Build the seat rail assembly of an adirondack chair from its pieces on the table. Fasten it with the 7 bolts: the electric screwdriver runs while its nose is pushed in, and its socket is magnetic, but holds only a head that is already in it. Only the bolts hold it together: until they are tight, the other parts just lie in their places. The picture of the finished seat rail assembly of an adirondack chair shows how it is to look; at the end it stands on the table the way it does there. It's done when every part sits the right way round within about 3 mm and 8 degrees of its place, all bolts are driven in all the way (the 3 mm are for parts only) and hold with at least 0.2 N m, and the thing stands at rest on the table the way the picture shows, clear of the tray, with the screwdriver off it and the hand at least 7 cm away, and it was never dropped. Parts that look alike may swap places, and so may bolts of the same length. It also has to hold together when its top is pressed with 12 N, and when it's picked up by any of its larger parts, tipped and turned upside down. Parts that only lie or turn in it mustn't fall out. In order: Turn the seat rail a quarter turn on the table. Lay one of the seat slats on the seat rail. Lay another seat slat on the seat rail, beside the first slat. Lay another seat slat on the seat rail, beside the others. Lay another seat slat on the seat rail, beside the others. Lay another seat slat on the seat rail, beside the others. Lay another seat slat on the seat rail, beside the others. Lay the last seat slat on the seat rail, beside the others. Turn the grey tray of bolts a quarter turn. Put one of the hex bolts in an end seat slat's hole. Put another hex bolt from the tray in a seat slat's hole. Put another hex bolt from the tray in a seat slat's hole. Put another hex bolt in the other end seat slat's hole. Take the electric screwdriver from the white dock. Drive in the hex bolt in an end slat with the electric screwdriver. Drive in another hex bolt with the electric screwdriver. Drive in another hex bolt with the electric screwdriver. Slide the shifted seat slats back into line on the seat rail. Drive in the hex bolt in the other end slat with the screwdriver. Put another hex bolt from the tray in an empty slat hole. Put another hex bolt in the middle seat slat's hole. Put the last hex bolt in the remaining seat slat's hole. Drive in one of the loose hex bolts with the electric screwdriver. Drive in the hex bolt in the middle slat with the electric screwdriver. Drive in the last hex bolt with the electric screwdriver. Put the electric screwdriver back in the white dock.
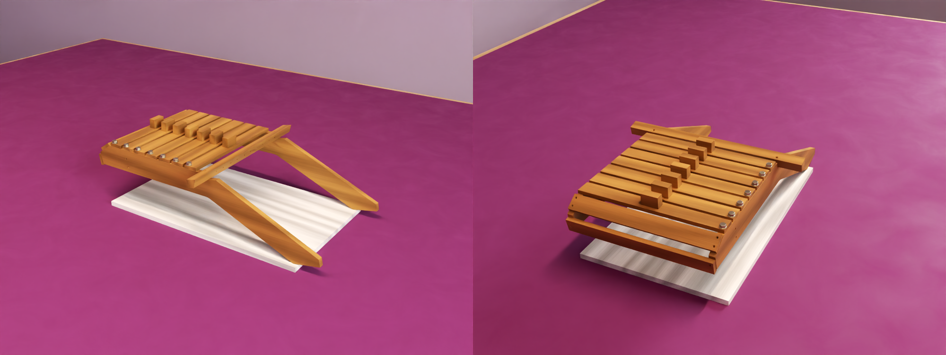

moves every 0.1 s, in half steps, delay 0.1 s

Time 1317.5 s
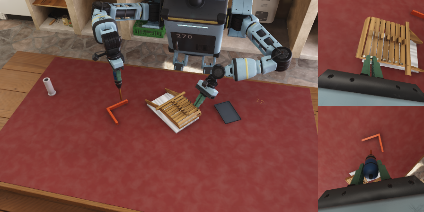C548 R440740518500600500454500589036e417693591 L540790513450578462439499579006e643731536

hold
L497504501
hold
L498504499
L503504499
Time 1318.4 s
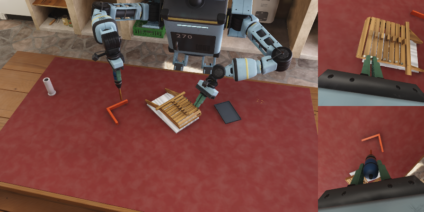C548 R440740518500600500454500589036e417693591 L540790513450577462439499579006e643731536

hold
L497504501
hold
hold
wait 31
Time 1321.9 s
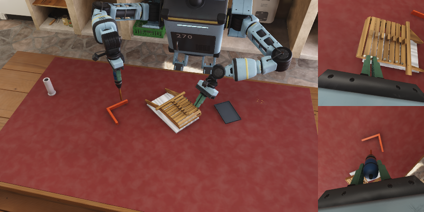C548 R440740518500600500454500589036e417693591 L540790513450578462439500579006e643731536

hold
hold
hold
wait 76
L498502499500500500515
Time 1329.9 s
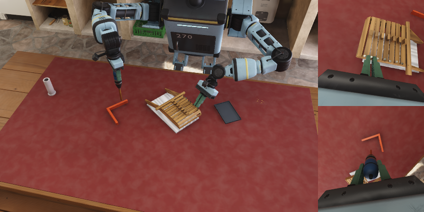C548 R440740518500600500454500589036e417693591 L540790513450577462439500579006e643732536

L498500499500500500504
hold
L498502499
R505496506500498500500 L501494503
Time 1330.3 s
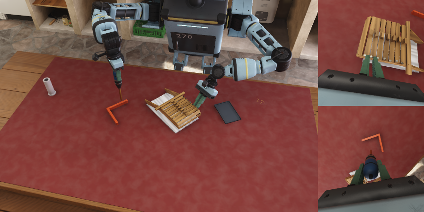C548 R440740518500600500454500589036e417693591 L540790512450578461439500579010e643732536

R515492519500492500500 L510482507
R527490535500486500500 L513470512506498502500
R536488553500478500500e484490531 L507460517517492505500e510468503
R546486560500470500500 L499454516529484507500
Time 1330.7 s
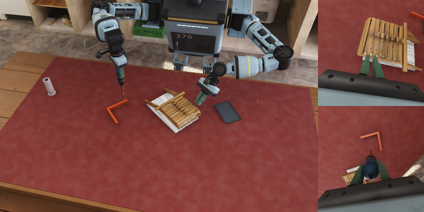C548 R444739523500600500448500585036e416693593 L542786514450578464438496578010e645730537

R556484557500462500500 L489452515541478509500
R564486549502458501500 L482456511548474508520
R572486539503456499500 L477462507550470507500
R577490530501456498500e515484486 L470470508553468506500
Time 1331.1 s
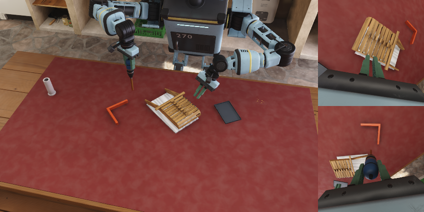C548 R457736535499600500426500567036e414691598 L539776517450584480426471561017e644723536

R576496526500454500500 L467478506553468504500
R575496521500452500500 L463484505554468502500
R572498516500452500500 L461492505555468498500
R572496512500454500500 L459494504554468496500
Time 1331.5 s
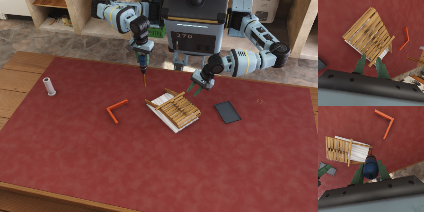C548 R473736540500600500407500537036e417688594 L532771519451587502416452525030e636722532

R573496508500454500500e534486464 L460496507552468493500
R574496506501452498500 L462498507550468493500
R576498505501452498500 L460500507552468489500
R577502501500454500500e547492456 L456504505550468486500
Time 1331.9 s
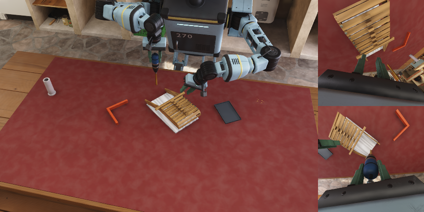C548 R489735542500600500400500502036e424686586 L523770520453585525412455485030e624724529

R576500498500454500500 L455504505549470484500
R577500495500454500500 L456510505549472484500
R579500487500456500500e564498457 L458516508548472481500
R579498476500460500500 L464522508543476482500e442516499
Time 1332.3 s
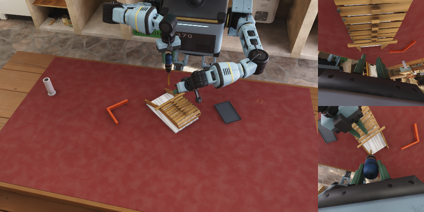C548 R506736541500600500405500468036e435686576 L513771521455577546415479452030e610727527

R574498464500462500500 L473530506534480483500
R567500458498468499500 L482530503523486488500
R557514459500474500500 L493540502513494493500
R541520469500482500500 L498530499
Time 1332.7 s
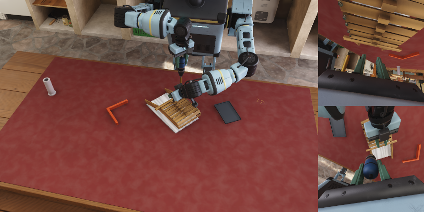C548 R522736533500600500417500444036e451686567 L508778522457570557420501440030e600731527

R522528484 L500518500
R506524495
R498512499
hold
